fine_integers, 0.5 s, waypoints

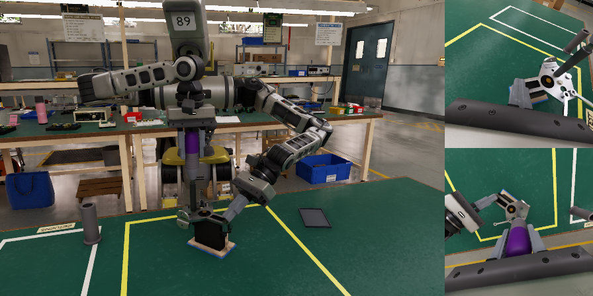R 466 -17 1017, -1 -1 -100, 17 -98 0, 36. L 521 70 865, 35 -72 -60, -90 -44 0, 0. Base. Camera 1174 -16 1234, -95 10 -28, 11 99 -1
46574,-1738,101660,31249,2740,-191,3592,52137,6952,86458,20795,-13031,10407,0,0,0,0

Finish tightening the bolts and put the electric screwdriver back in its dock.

46762,-1686,100956,31275,2725,-71,2591,52015,6989,85478,20911,-13123,10153,0,2,-1,3
